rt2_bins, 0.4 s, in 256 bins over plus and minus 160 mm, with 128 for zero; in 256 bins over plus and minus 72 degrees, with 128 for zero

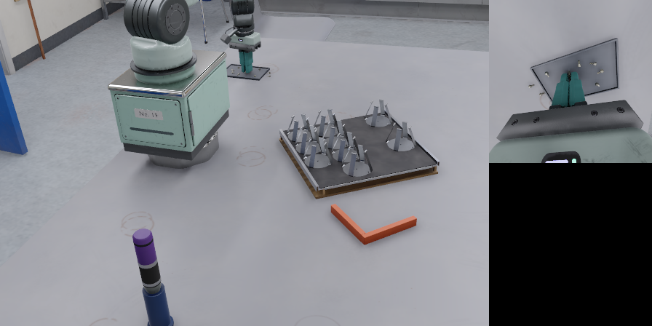R -8 516 22, 0 0 -100, -98 19 0, 6. Camera 714 -1230 812, -34 78 -52, 93 36 -7

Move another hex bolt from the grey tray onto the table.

0 127 128 135 128 128 128 255
